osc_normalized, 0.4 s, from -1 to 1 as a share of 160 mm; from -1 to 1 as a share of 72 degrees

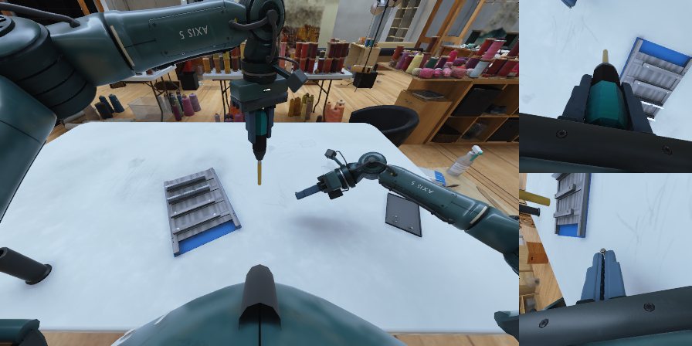R 466 -126 84, -1 83 -56, 59 -44 -67, 2. L 481 0 286, 1 0 -100, -54 84 0, 34. Base. Head 0 42. Camera 113 0 494, 74 0 -67, 0 -100 0

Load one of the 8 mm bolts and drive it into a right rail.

[0.059, 0.447, 0.013, 0.149, -0.415, 0.217, 1.00, 0.000, 0.000, 0.000, 0.000, 0.000, 0.000, 0.99, 0.000, 0.000, 0.000, 0.000, 0.000]
